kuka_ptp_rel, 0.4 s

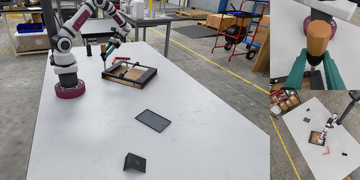R joints -25 45 91 -46 125 -46, 230 96 167, -73 -39 -56, -47 88 0, 30. Camera 53 -998 575, 29 81 -52, 94 -33 1

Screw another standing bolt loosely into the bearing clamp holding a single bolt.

PTP_REL {A1 -0.17, A2 -0.03, A3 0.32, A4 0.41, A5 -0.44, A6 0.40}
GRIP(1.4)
